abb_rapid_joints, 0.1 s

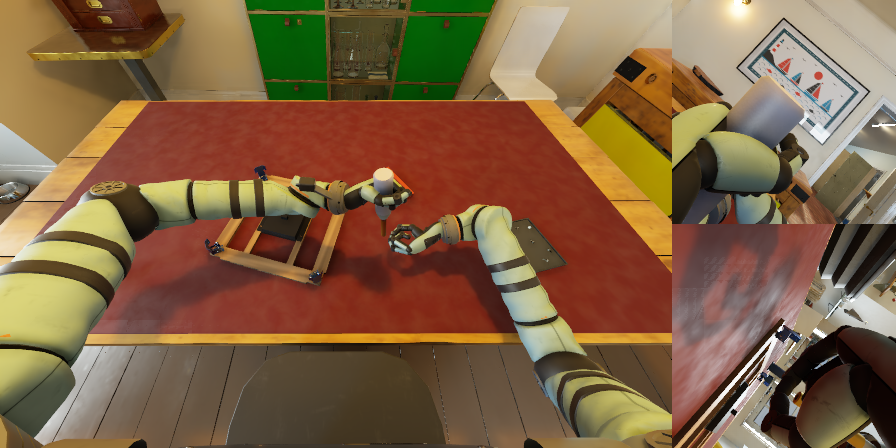R joints 20 32 -6 103 130 -95 -124, 452 -135 66, 59 74 -32, -80 59 -10, 0, tips 15 34 90, 16 45 91, 6 37 53. L joints 78 36 -81 94 14 45 121, 390 -118 245, -77 -63 14, -64 74 -20, 0, tips 30 -55 85, 17 -30 59, 5 -29 59. Torso joints 194. Base. Head 0 46. Camera 169 -1 539, 55 0 -84, 0 -100 0
T_ROB_R: MoveAbsJ [19.5,31.7,-5.6,102.9,129.6,-95.4,-124.2], vmax, fine, tool0;
T_ROB_R: g_MoveTo 0.0;
T_ROB_R: Set_thumb [15.0,34.3,89.9];
T_ROB_R: Set_index [16.2,44.9,91.0];
T_ROB_R: Set_middle [5.6,37.3,53.0];
T_ROB_L: MoveAbsJ [77.8,36.4,-80.9,94.3,14.1,44.8,120.8], vmax, fine, tool0;
T_ROB_L: g_MoveTo 0.0;
T_ROB_L: Set_thumb [29.8,-55.0,85.0];
T_ROB_L: Set_index [16.6,-30.0,59.3];
T_ROB_L: Set_middle [4.9,-29.3,58.6];
Set_torso [193.6];
Set_base [0.0,0.0,0.0];
Set_head [-0.1,46.0];

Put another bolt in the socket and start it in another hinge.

T_ROB_R: Set_thumb [15.0,39.2,87.9];
T_ROB_R: Set_index [16.2,41.2,88.7];
T_ROB_R: Set_middle [5.6,37.4,53.0];
T_ROB_L: MoveAbsJ [79.2,36.4,-82.0,93.3,12.8,46.8,121.6], vmax, fine, tool0;
T_ROB_L: Set_thumb [28.1,-58.8,82.7];
T_ROB_L: Set_index [18.2,-38.0,45.5];
T_ROB_L: Set_middle [3.8,-39.3,46.6];
Set_head [-0.3,45.9];
